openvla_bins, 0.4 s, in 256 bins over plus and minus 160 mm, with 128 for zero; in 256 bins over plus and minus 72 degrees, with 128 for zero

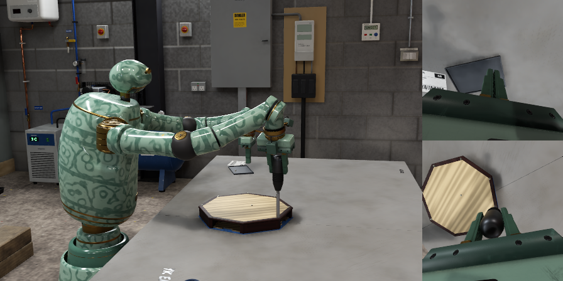R 220 94 1641, 15 90 42, 89 7 -45, 36. L 177 95 2384, 2 98 19, -30 19 -94, 2. Base. Camera 1373, -2 -98 -19

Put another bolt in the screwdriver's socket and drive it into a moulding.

128 126 128 128 128 128 60 128 128 128 128 128 128 0 128 128 128
